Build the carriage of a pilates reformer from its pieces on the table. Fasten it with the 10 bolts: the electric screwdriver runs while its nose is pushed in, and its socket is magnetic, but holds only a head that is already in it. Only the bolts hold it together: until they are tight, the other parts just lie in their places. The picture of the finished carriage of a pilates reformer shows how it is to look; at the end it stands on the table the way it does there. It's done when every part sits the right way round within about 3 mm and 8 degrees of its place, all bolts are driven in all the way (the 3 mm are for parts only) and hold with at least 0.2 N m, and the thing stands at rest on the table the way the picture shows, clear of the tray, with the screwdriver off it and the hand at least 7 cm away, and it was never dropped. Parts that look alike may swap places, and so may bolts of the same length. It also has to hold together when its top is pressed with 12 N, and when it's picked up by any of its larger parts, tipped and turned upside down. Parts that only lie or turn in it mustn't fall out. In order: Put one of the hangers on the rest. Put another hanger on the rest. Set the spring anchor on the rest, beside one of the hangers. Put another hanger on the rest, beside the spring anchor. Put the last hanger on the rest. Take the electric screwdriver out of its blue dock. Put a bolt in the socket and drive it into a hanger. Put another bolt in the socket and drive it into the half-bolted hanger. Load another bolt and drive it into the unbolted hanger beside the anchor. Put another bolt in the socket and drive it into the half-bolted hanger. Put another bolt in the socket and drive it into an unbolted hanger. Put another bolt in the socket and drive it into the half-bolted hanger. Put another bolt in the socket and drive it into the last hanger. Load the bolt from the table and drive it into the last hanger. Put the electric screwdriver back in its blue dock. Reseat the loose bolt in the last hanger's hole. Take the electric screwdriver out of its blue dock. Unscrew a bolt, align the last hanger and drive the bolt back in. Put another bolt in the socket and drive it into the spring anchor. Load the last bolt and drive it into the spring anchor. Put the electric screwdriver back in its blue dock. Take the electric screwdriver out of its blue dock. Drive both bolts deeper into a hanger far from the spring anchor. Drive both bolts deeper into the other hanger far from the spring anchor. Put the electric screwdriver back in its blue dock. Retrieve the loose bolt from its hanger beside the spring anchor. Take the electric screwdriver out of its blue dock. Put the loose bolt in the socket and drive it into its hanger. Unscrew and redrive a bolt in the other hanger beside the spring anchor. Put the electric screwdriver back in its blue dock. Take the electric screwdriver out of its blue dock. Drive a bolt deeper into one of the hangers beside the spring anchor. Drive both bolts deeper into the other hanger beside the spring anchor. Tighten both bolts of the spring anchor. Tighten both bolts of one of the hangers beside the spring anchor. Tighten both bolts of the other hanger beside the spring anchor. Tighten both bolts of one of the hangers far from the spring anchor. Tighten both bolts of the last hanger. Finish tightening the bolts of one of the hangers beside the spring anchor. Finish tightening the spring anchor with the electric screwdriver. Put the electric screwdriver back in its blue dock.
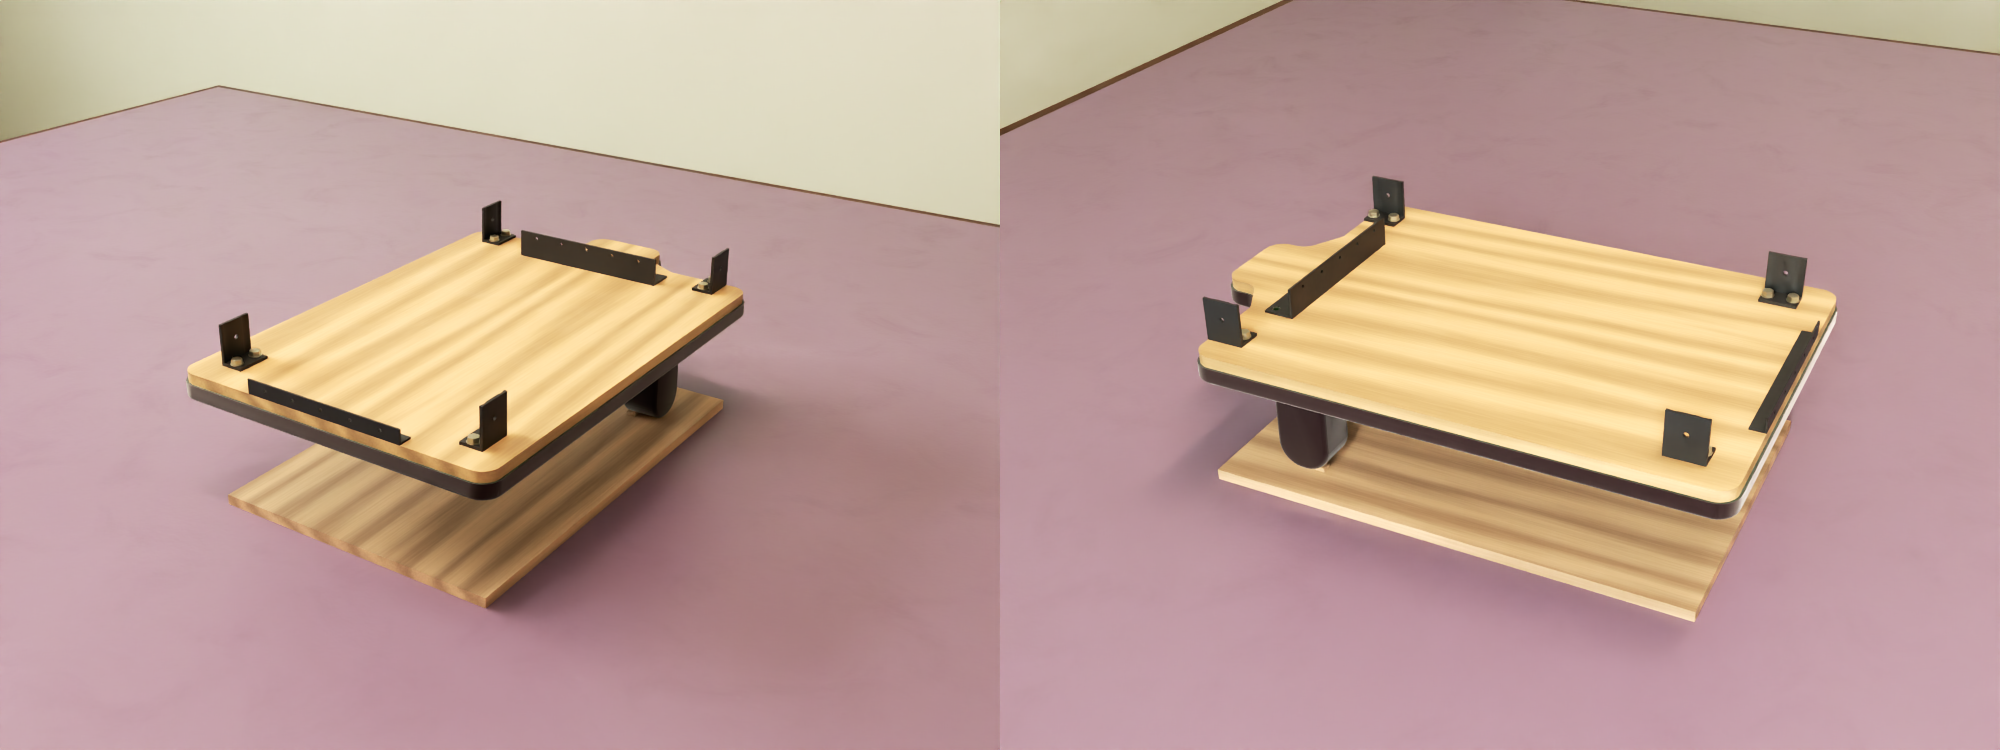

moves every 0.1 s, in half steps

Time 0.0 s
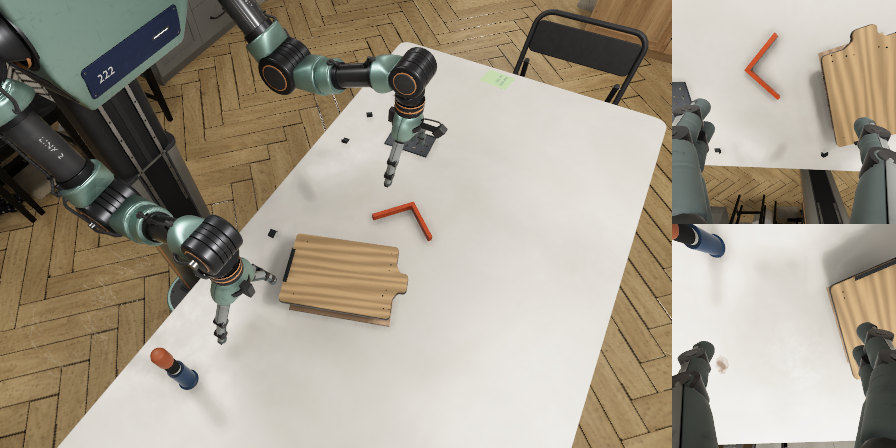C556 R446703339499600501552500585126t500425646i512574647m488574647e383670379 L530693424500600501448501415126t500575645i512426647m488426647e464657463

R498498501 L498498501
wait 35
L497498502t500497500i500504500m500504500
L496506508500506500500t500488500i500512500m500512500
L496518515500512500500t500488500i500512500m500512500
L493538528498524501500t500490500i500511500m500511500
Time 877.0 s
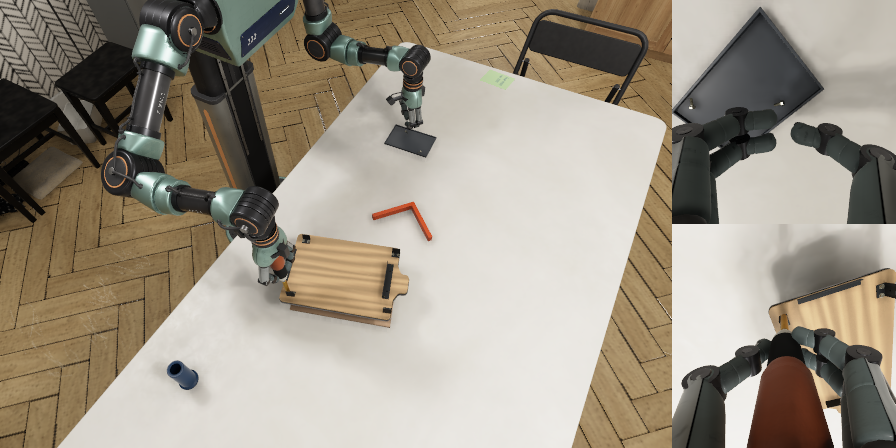C556 R457723369503600500545498589018t500482645i512515645m488518646e385676403 L547762525501600500469500595011t500514630i512486631m488486631e480711566

hold
hold
hold
hold
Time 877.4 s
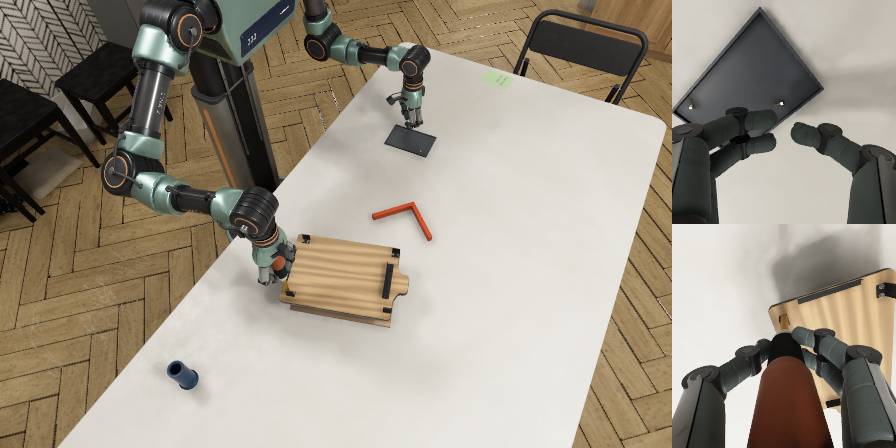C556 R457723369503600500545498589018t500482645i512515645m488518646e385676403 L547762525501600500469500595011t500514630i512486631m488486631e480711566

hold
hold
hold
hold
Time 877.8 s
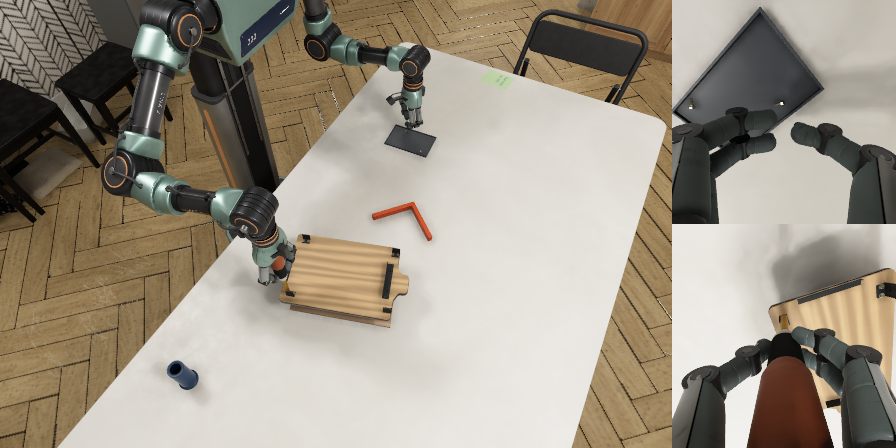C556 R457723369503600500545498589018t500482645i512515645m488518646e385676403 L547762525501600500469500595011t500514630i512486631m488486631e480711566

hold
R498498504
R499502506t500526487i500482492m500475488
Rt500511496i500492497m500489496
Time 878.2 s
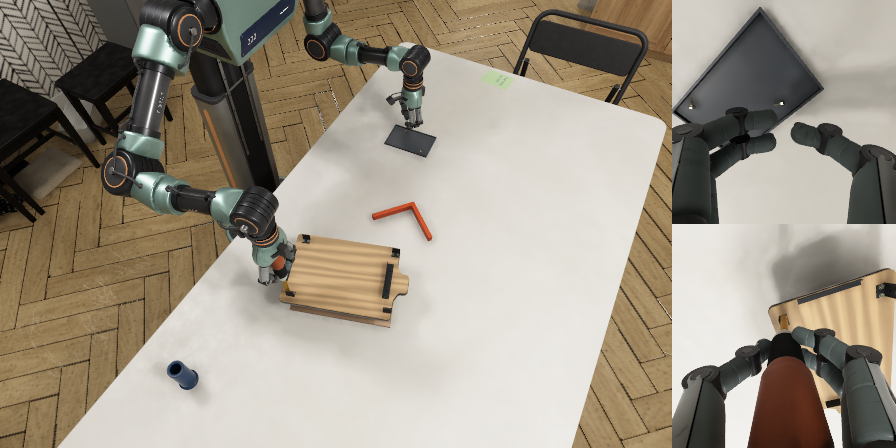C556 R457723369503600500545499589018t500482645i512515645m488518646e385676404 L547762525501600500469500595011t500514630i512486631m488486631e480711566

Rt500499500i500501500m500501500
Rt500498500i500502500m500502500
Rt500497500i500503500m500503500
Rt500497500i500504500m500503500
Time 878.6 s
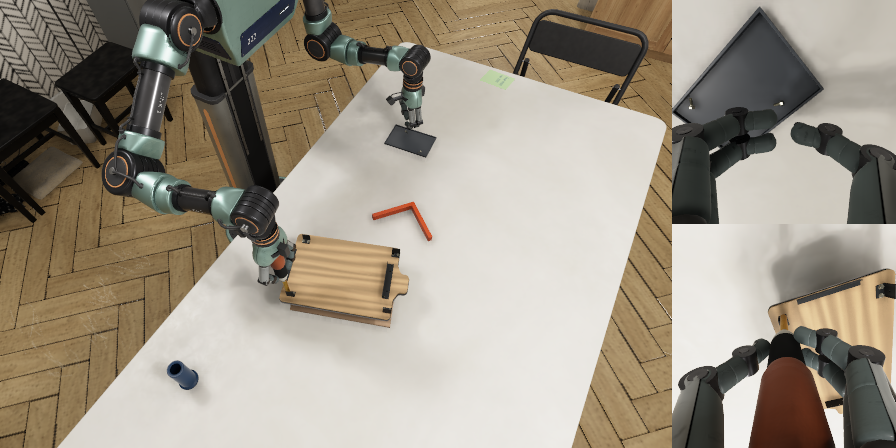C556 R457724369503600500545499589023t500479645i512517645m488521646e385676404 L547762525501600500469500595011t500514630i512486631m488486631e480711566

R498500501t500495500i500507500m500504500
Ri500507501
Ri500505501
R501498502i500502501
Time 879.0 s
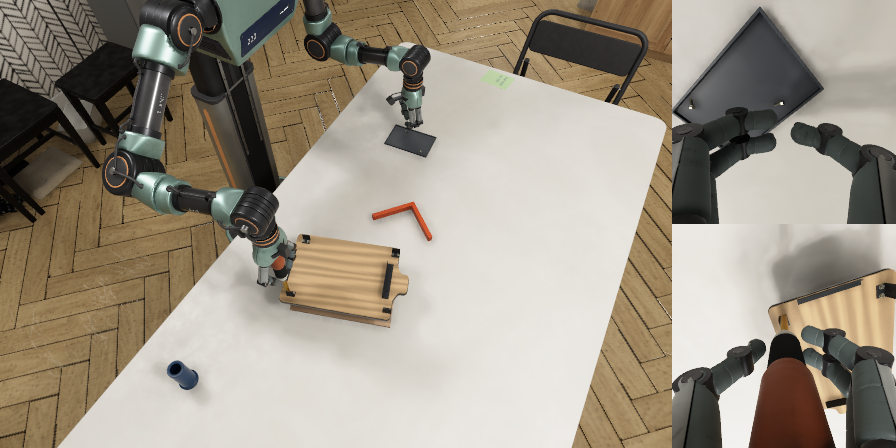C556 R457724369503600500545499589033t500474645i512524646m488524646e385676404 L547762525501600500469500595011t500514630i512486631m488486631e480711566

R504498499
R504498499
Rt500500501m500500501
hold
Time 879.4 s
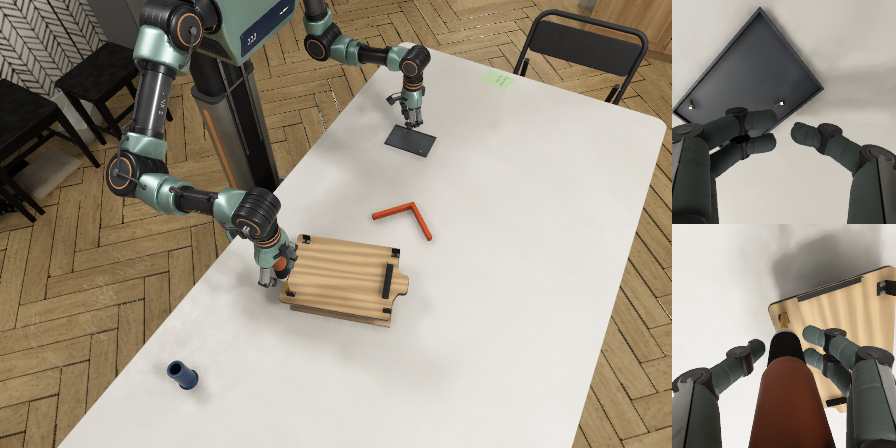C556 R458724369503600500545499589034t500474645i512525647m488525646e386677404 L547762525501600500469500595011t500514630i512486631m488486631e480711566

Rt500501500i500497500m500499500
Rt500505500i500495500m500495500
Rt500505500i500495500m500495500
Rt500505500i500495500m500495500
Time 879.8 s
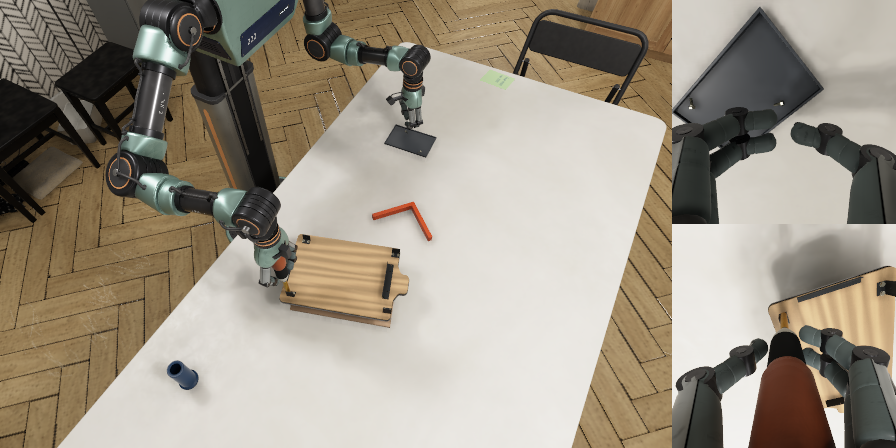C556 R458724369503600500545499589027t500477645i512521647m488522647e386677404 L547762525501600500469500595011t500514630i512486631m488486631e480711566

Rt500505500i500495500m500495500
Rt500502500i500495500m500495500
Rt500504499i500497499m500497499
Rt500517493i500488495m500487495
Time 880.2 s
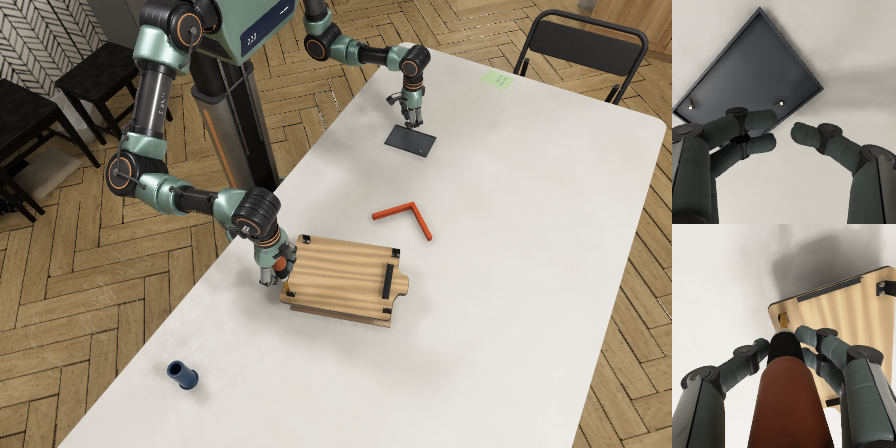C556 R458724369503600500545499589023t500479646i512518647m488519647e386677404 L547762525501600500469500595011t500514630i512486631m488486631e480711566

Rt500529485i500479490m500478490
Rt500533481i500475488m500474488
R500498503t500532482
Rt500532482i500475489m500474488
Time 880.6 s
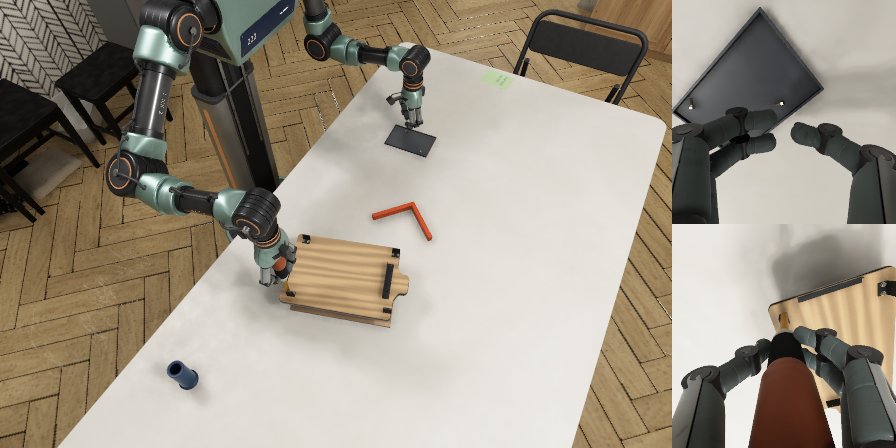C556 R458724369502600500545499589019t500482645i512516646m488518646e386678404 L547762525501600500469500595011t500514630i512486631m488486631e480711566

hold
hold
hold
R500496503
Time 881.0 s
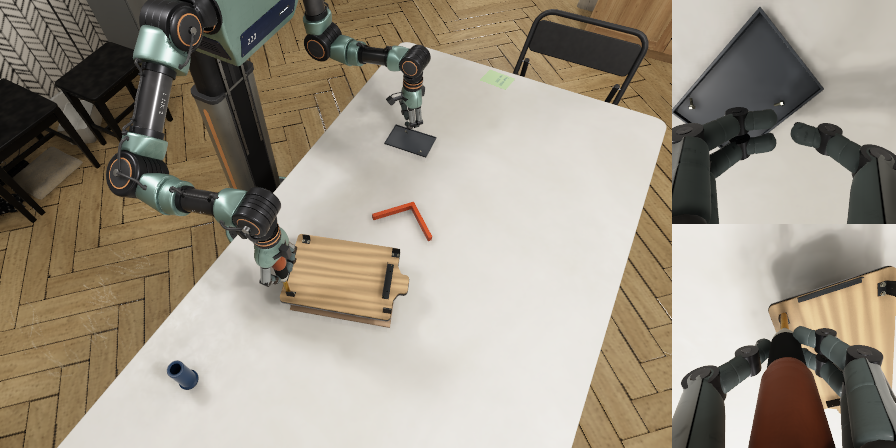C556 R458724369502600500545499589019t500482645i512516646m488518646e386678404 L547762525501600500469500595011t500514630i512486631m488486631e480711566

hold
hold
hold
hold
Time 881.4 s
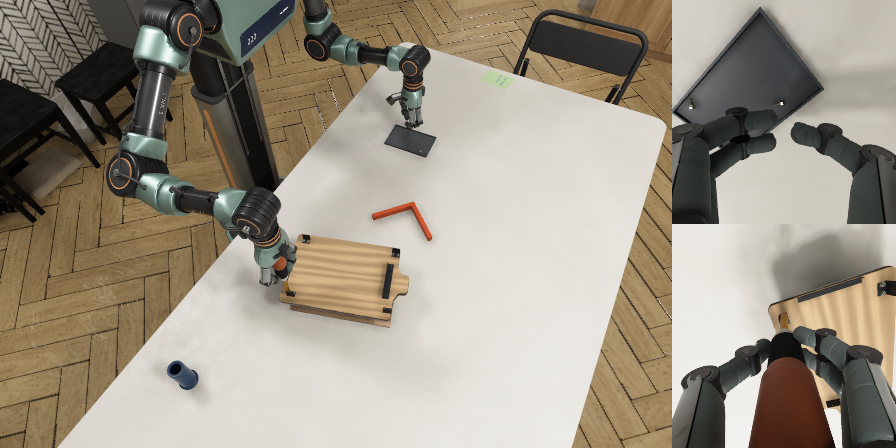C556 R458724369502600500545499589019t500482645i512516646m488518646e386678404 L547762525501600500469500595011t500514630i512486631m488486631e480711566

hold
hold
R500496503
hold
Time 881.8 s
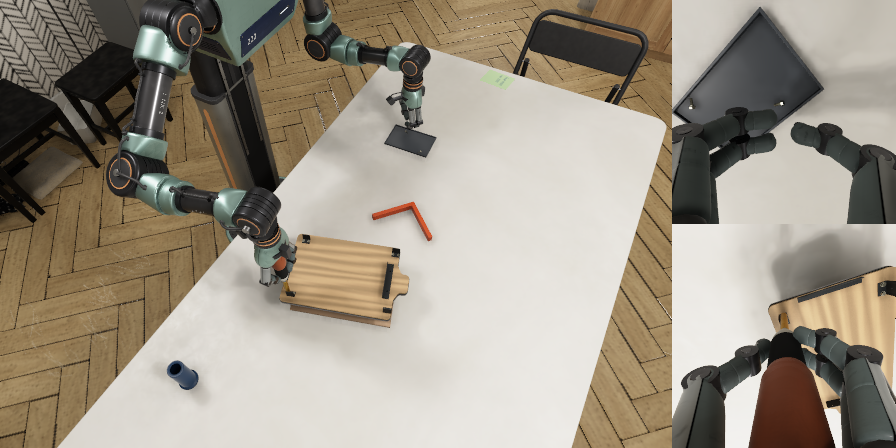C556 R458724369502600500545499589019t500482645i512516646m488518646e386678404 L547762525501600500469500595011t500514630i512486631m488486631e480711566

R500494503
hold
R500492503
hold
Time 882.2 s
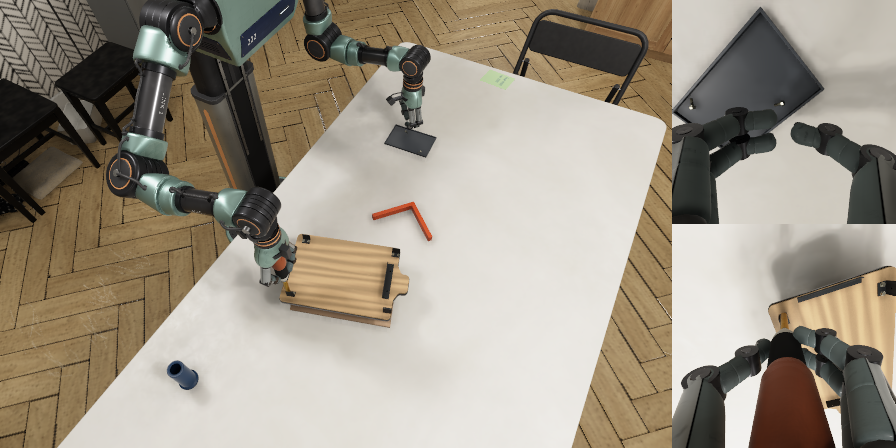C556 R458724369502600500545499589019t500481645i512516646m488518646e386678404 L547762525501600500469500595011t500514630i512486631m488486631e480711566

R498490504
R498490504
R500488503
hold
